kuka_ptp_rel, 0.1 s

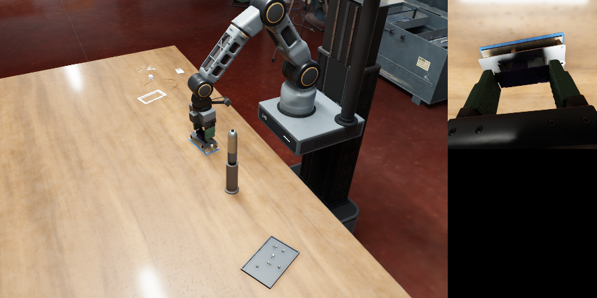R joints -1 26 112 0 44 -9, 477 10 63, -4 -1 -100, -18 98 0, 66. Torso joints 405. Base. Camera 944 1159 934, -34 -71 -61, -90 43 0

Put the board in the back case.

PTP_REL {A1 0.01, A2 0.20, A3 -0.09, A4 0.00, A5 -0.10, A6 -0.01}
GRIP(63.2)
